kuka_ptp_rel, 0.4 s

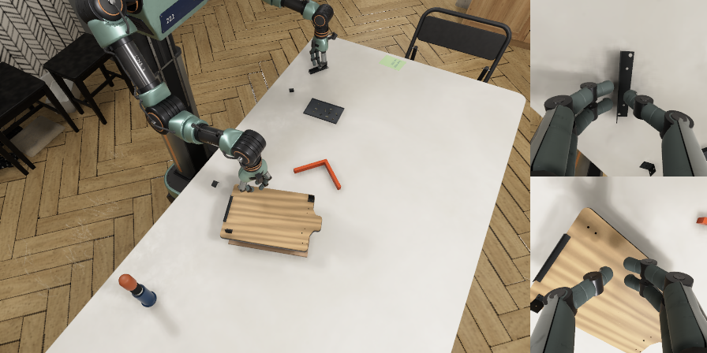R joints 26 9 78 14 -108 -63, 535 -280 146, -6 10 -99, 46 89 6, 12, tips 0 -15 146, 12 14 146, -12 14 147. L joints -5 38 82 39 -79 142, 383 481 32, -1 0 -100, 84 -55 0, 11, tips 0 15 145, 12 -14 147, -12 -14 147. Torso joints 814. Base. Camera 913 -745 1088, -33 45 -83, 85 52 -5

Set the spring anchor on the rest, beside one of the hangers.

R: GRIP(12.3)
L: PTP_REL {A1 0.57, A2 -1.17, A3 -1.90, A4 -1.00, A5 1.05, A6 -1.03}
L: GRIP(11.8)
